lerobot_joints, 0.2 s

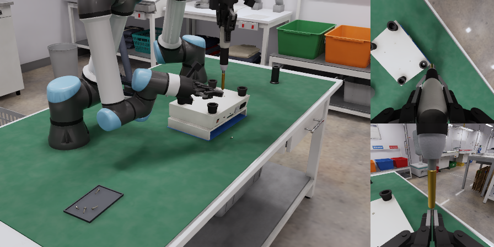R joints -2 25 145 236 41 -18, 506 -118 195, 62 74 -26, 76 -65 0, 2. L joints 38 29 45 74 91 88, 522 -102 402, 0 1 -100, 77 -64 0, 34. Camera 1165 -1284 704, -51 75 -43, 83 56 1
{"right_j1.pos": -2.2, "right_j2.pos": 24.6, "right_j3.pos": 144.8, "right_j4.pos": 236.4, "right_j5.pos": 40.6, "right_j6.pos": -18.3, "right_grip.pos": 2, "left_j1.pos": 37.7, "left_j2.pos": 29.3, "left_j3.pos": 44.7, "left_j4.pos": 74.0, "left_j5.pos": 90.8, "left_j6.pos": 88.0, "left_grip.pos": 40}

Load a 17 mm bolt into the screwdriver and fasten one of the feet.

{"right_j1.pos": -2.2, "right_j2.pos": 24.5, "right_j3.pos": 144.8, "right_j4.pos": 236.3, "right_j5.pos": 40.5, "right_j6.pos": -18.3, "right_grip.pos": 0, "left_j1.pos": 37.7, "left_j2.pos": 29.3, "left_j3.pos": 44.6, "left_j4.pos": 73.9, "left_j5.pos": 90.8, "left_j6.pos": 87.5, "left_grip.pos": 29}
